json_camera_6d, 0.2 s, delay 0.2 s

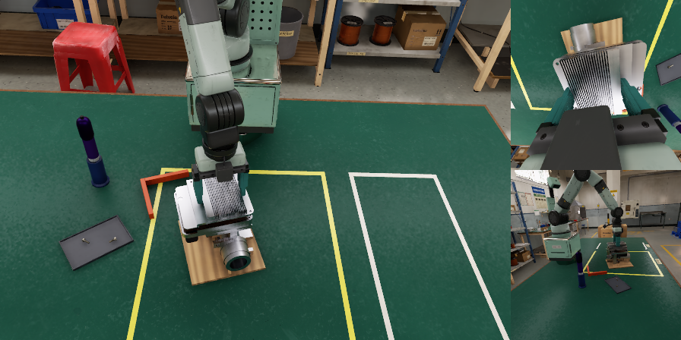R -76 48 947, -5 71 70, -96 16 -23, 85. Camera 869, 5 -72 -70
{"arm": {"position": [-0.076, 0.048, 0.947], "rotation": [0.281, 0.684, -0.673, -0.958, 0.165, -0.233], "gripper": 0.085}}

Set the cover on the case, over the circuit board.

{"arm": {"position": [-0.077, 0.050, 0.951], "rotation": [0.278, 0.724, -0.632, -0.958, 0.164, -0.233], "gripper": 0.070}}
